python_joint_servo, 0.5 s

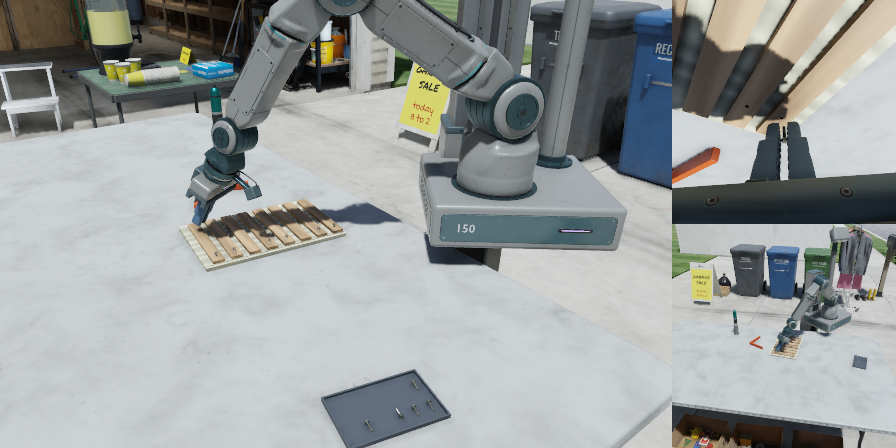R joints 70 49 -22 104 42 4 -11, 57 -606 47, -17 -45 -88, 94 -35 0, 6. Torso joints 510. Base. Camera 1093 -254 556, -89 -5 -44, -6 100 0
arm.servo_j([1.216, 0.862, -0.384, 1.817, 0.726, 0.073, -0.190])
arm.gripper.move(0.006)
torso.move(0.510)
base.move(0.000, 0.000, 0.000)

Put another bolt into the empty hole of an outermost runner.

arm.servo_j([1.216, 0.881, -0.380, 1.812, 0.733, 0.052, -0.182])
arm.gripper.move(0.000)
